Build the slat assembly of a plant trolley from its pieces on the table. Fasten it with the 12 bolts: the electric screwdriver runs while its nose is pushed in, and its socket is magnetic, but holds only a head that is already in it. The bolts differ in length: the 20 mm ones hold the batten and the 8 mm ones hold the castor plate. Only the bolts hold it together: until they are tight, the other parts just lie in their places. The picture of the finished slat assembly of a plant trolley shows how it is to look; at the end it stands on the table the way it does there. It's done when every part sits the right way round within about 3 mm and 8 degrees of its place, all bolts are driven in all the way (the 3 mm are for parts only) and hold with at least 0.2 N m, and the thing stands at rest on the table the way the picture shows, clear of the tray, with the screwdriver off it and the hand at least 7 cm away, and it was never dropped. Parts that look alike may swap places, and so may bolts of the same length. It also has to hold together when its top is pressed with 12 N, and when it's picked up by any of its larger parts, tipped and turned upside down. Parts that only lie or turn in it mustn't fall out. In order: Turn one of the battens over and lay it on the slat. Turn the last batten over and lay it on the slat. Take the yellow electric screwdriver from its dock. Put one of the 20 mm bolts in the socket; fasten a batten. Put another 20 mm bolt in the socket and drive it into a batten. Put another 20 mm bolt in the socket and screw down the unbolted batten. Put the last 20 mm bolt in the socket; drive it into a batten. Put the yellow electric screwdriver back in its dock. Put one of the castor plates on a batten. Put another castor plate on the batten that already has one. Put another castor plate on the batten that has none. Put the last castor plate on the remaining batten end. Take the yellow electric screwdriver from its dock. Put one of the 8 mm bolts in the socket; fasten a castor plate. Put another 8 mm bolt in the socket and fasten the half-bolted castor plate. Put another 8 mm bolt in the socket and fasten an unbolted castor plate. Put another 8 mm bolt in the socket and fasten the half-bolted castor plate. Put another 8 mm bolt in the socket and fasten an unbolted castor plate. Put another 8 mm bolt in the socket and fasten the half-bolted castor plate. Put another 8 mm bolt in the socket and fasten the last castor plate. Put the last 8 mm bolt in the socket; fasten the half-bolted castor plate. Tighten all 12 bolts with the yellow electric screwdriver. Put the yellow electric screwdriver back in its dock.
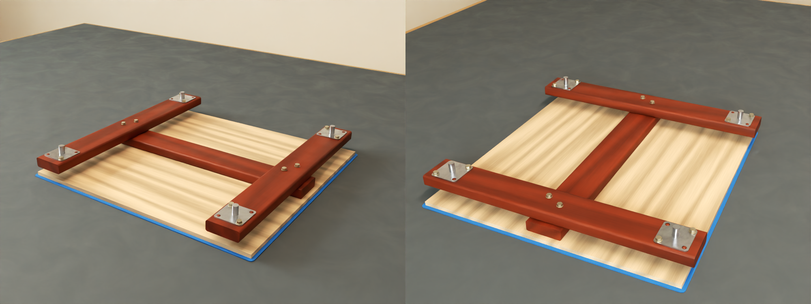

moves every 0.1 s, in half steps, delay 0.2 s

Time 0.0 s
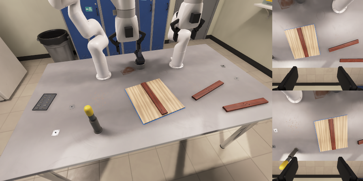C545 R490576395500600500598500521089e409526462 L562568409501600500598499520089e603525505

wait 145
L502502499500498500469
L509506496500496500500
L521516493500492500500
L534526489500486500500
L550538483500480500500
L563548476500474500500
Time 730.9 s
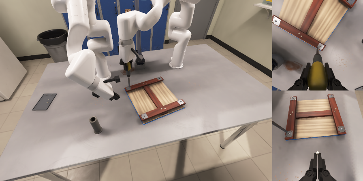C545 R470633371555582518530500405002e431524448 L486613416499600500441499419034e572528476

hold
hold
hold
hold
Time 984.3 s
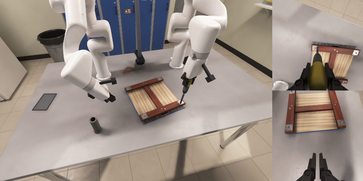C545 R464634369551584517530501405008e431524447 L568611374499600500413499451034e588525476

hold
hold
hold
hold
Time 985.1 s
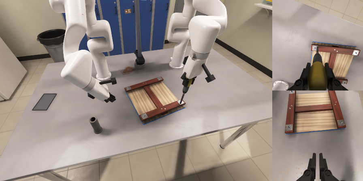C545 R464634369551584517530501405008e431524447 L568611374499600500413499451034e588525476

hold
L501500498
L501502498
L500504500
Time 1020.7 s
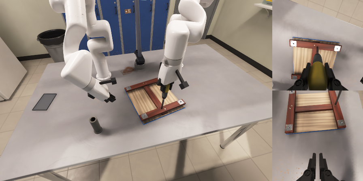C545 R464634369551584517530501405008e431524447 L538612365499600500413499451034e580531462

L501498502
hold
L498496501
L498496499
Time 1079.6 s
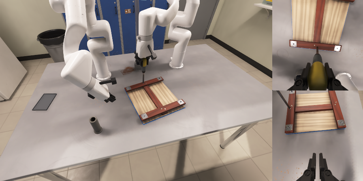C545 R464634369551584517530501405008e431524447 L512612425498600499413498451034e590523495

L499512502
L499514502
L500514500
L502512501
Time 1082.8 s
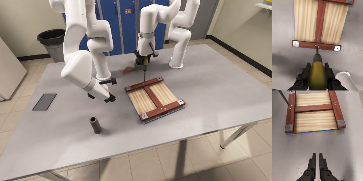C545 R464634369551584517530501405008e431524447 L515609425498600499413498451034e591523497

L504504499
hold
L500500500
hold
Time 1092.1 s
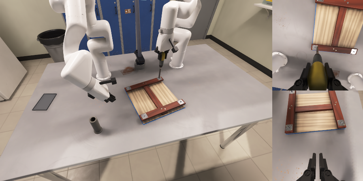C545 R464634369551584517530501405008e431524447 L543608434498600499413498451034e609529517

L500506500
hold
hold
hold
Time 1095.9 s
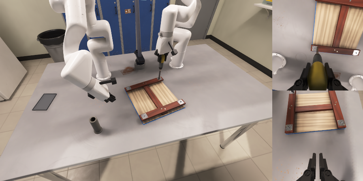C545 R464634369551584517530501405008e431524447 L543612434498600499413498451034e608528516

L504500499
L504500501
L501500502
L497500503
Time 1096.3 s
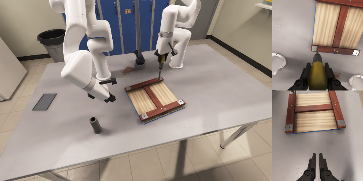C545 R464634369551584517530501405008e431524447 L543612434498600499413498451034e608528516

L496500501
L497498497
L499498496
L503498497
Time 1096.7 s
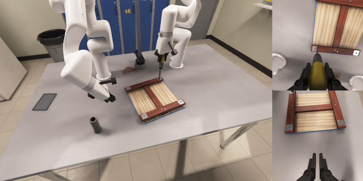C545 R464634369551584517530501405008e431524447 L543612434499600499413498451034e608528517

L504500501
hold
L501504504
L499510502
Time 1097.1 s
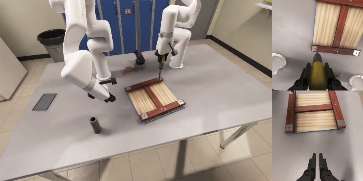C545 R464634369551584517530501405008e431524447 L543612434498600500413498451034e608528516

L499514502
L500516500
hold
hold
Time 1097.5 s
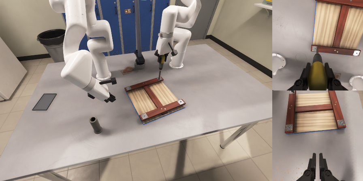C545 R464634369551584517530501405008e431524447 L543612434498600499413498451034e608528516

hold
L501510502
hold
hold
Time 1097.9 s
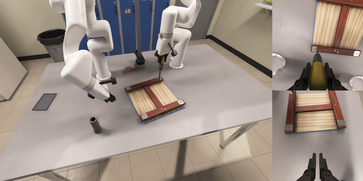C545 R464634369551584517530501405008e431524447 L543613434499600499413498450034e608528516

hold
hold
hold
hold
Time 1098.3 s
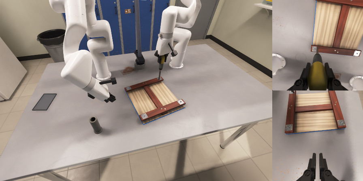C545 R464634369551584517530501405008e431524447 L543613434498600499413498451034e608528516

hold
hold
hold
hold
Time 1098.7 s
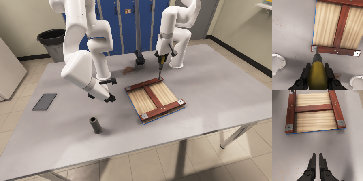C545 R464634369551584517530501405008e431524447 L543613434498600499413498451034e608528516

hold
hold
hold
hold
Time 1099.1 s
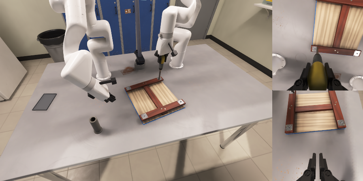C545 R464634369551584517530501405008e431524447 L543613434498600499413498451034e608528516

L501508502
L501504502
L502498501e509502498
L500492500
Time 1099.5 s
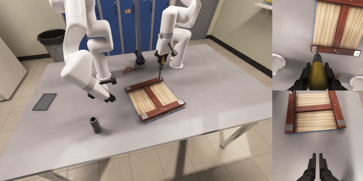C545 R464634369551584517530501405008e431524447 L543613434498600499413498451034e608528516

L500488500
L499478502
L504474509
L509484521
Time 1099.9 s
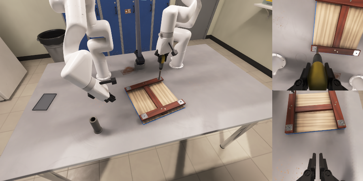C545 R464634369551584517530501405008e431524447 L543612434498600499413498451034e609529516

L512494530
L513500535
L510506530
L506510516
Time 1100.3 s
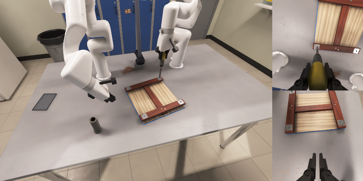C545 R464634369551584517530501405008e431524447 L545608438498600499413498451034e612531520

L501508504
L500504500
hold
hold
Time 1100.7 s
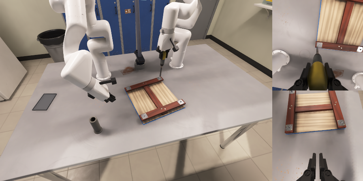C545 R464634369551584517530501405008e431524447 L546610442498600499413498451034e615533523

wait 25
L500500500
L500502500
L500504500
L500504500
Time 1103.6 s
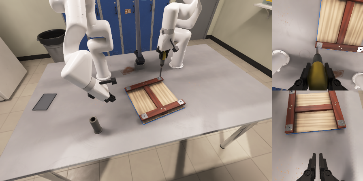C545 R464634369551584517530501405008e431524447 L546611442498600499413498451034e615533523

L500502500
L499500502
L498500499
hold
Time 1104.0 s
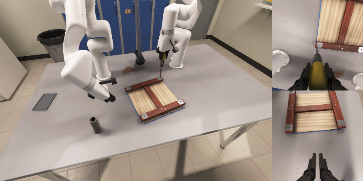C545 R464634369551584517530501405008e431524447 L546612442498600499413498451034e615533523

L501500498
L504498499
L504498501
L499498502
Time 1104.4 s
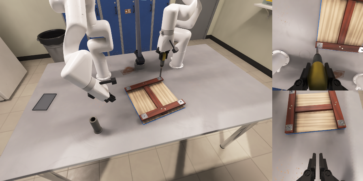C545 R464634369551584517530501405008e431524447 L546612442499600499413499451034e614533523

L497498503
L496498501
L499500498
L501500498
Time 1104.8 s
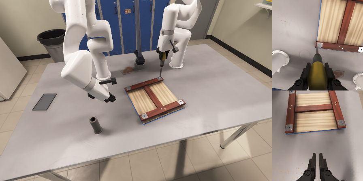C545 R464634369551584517530501405008e431524447 L546612442498600499413498451034e615533524

L504498499
L504498501
L501502502
L501508504
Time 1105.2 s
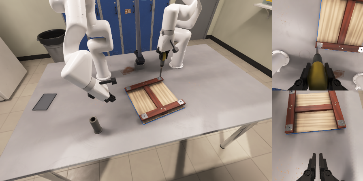C545 R464634369551584517530501405008e431524447 L547612442498600499413498451034e615533523

L501510502
L502512501
L499514502
hold
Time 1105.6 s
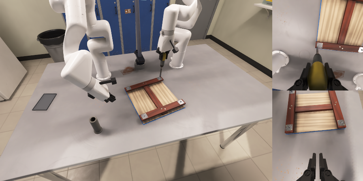C545 R464634369551584517530501405008e431524447 L547613442498600499413498451034e615533524

hold
hold
hold
hold
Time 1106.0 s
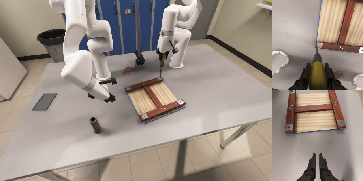C545 R464634369551584517530501405008e431524447 L546613442499600499413498451034e614533523

hold
hold
hold
hold
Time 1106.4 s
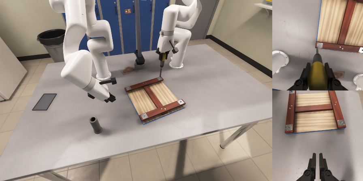C545 R464634369551584517530501405008e431524447 L546613442499600499413498451034e614533523

hold
hold
hold
hold
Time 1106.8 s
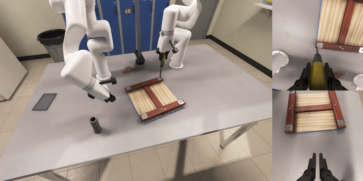C545 R464634369551584517530501405008e431524447 L546613442499600499413498451034e614533523

hold
hold
hold
hold
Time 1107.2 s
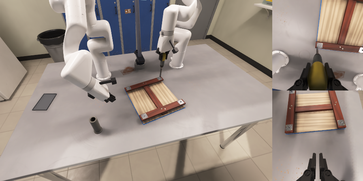C545 R464634369551584517530501405008e431524447 L546613442499600499413498451034e614533523

hold
hold
hold
hold
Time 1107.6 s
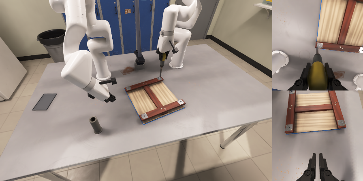C545 R464634369551584517530501405008e431524447 L546613442499600499413498451034e614533523

hold
hold
hold
hold
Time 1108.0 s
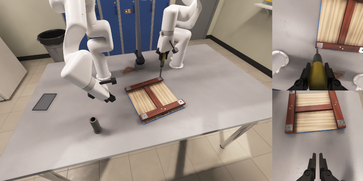C545 R464634369551584517530501405008e431524447 L546613442499600499413498451034e614533523

hold
L501506502
L502504501
L502498501
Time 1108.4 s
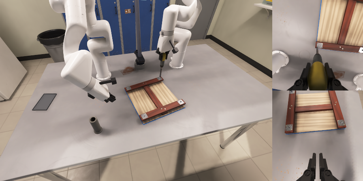C545 R464634369551584517530501405008e431524447 L546613442499600499413498451034e614533523

L502490501
L500478500
L499458496
L499446489
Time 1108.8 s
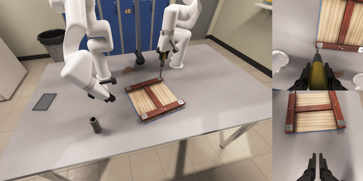C545 R464634369551584517530501405008e431524447 L547612442498600498413497451034e615533524

L503448476e494490484
L503444459
L504444441
L504448424
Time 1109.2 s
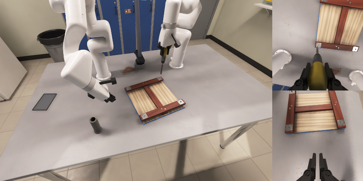C545 R464634369551584517530501405008e431524447 L547601438498600499413498451034e614533523

L509460415
L515466407
L520478406
L522490404
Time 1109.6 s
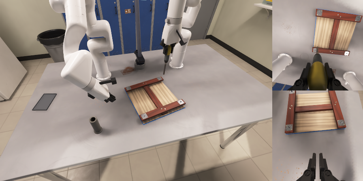C545 R464634369551584517530501405008e431524447 L548591422498600500413498451034e607527514

L528502404
L535510402
L539522409
L537528417
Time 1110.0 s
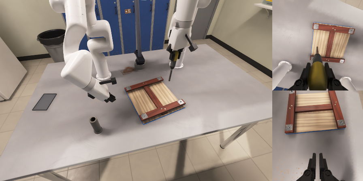C545 R464634369551584517530501405008e431524447 L554590400499600500413499451034e598523500

L540536422
L542544431498500499500
L536548444
L527546456
